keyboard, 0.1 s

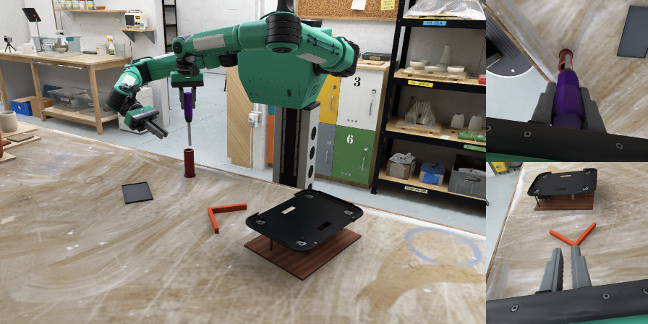R -264 410 1236, 77 45 -46, -51 0 -86, 11. L -197 354 1399, -1 100 5, -97 0 -26, 29. Base. Camera 650, 0 38 92, 100 -1 0

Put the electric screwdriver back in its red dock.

L> a3 w9 x29
